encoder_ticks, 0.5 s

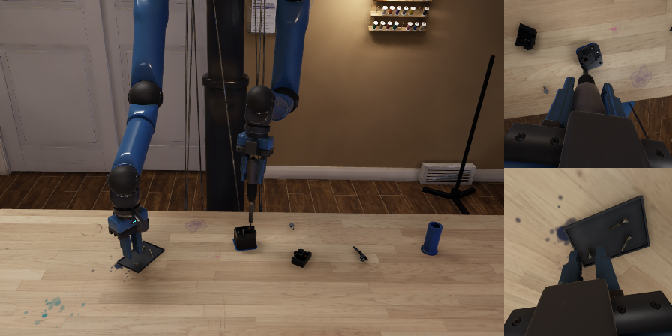R joints 2 27 49 0 -77 130, 581 -234 47, 0 0 -100, -75 67 0, 22. L joints -18 2 114 1 -104 0, 458 92 212, 20 -8 -98, -32 -95 1, 38. Torso joints 781. Base. Camera 1616 54 877, -88 3 -48, 2 100 3
2072,2360,2609,2049,1177,3523,22,1847,2070,3347,2055,864,2044,38,781,0,0,2048

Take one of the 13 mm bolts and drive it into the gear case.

2072,2359,2611,2049,1176,3522,22,1847,2071,3342,2055,870,2044,0,781,0,0,2048
